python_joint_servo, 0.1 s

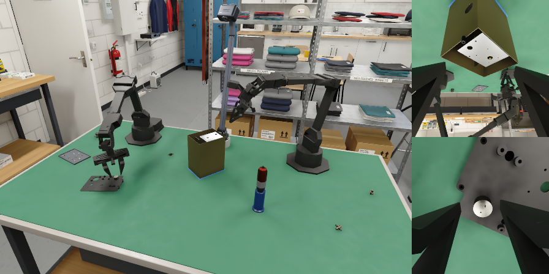R joints 11 23 94 4 63 -35, 488 -371 801, -1 7 -100, 70 -71 -6, 38. L joints 57 -11 99 14 60 -32, 247 103 1040, 11 -57 -82, 99 10 7, 66. Camera 1341 318 1507, -85 -26 -45, -29 96 0
right.servo_j([0.195, 0.400, 1.643, 0.075, 1.099, -0.615])
right.gripper.move(0.038)
left.servo_j([0.994, -0.192, 1.721, 0.251, 1.047, -0.564])
left.gripper.move(0.066)

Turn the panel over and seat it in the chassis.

right.servo_j([0.195, 0.414, 1.655, 0.073, 1.077, -0.616])
